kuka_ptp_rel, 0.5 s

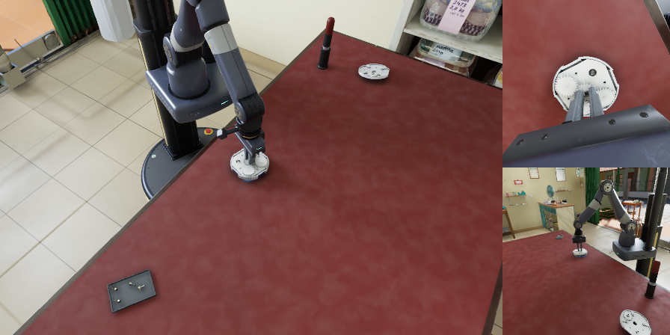R joints 0 39 94 1 47 92, 490 0 49, -1 1 -100, -100 5 1, 13. Torso joints 430. Base. Camera 1134 -415 966, -52 34 -78, 55 84 0

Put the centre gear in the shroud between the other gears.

PTP_REL {A1 0.07, A2 -0.02, A3 0.03, A4 0.23, A5 -0.02, A6 -6.15}
GRIP(0.3)
